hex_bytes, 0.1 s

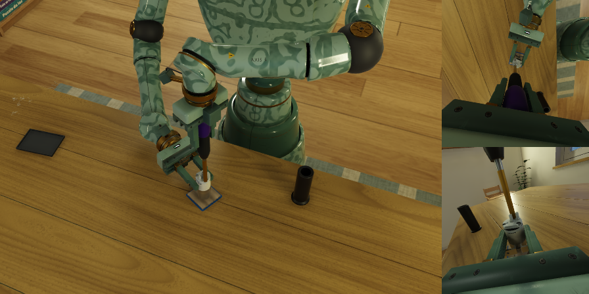R -61 925 673, 62 14 -77, -78 0 -63, 35. L -51 743 658, -1 100 0, 74 1 68, 35. Base. Camera 989, -1 76 65, 100 1 0

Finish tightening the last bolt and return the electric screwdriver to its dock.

800800800800800800B33800800800800800800C6A800800800
